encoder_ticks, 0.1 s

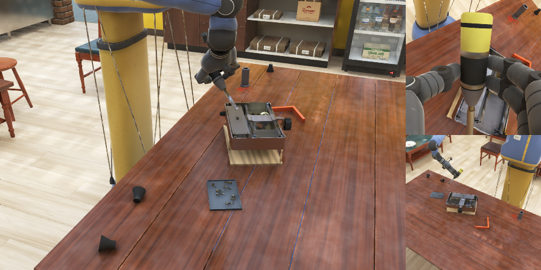R joints 39 80 -52 102 -83 36 57, 493 -487 309, -27 68 -68, 69 63 35, 31, tips 0 -27 176, 15 26 178, -15 26 178. Torso joints 909. Base. Camera 869 -1639 757, -30 82 -48, 94 35 1
2491,2958,1460,3210,1105,2459,2695,31,0,-27,176,15,26,178,-15,26,178,909,0,0,2048

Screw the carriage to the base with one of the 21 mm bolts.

2593,2960,1349,3204,1099,2454,2653,16,0,-7,169,15,11,173,-15,10,172,909,0,0,2048
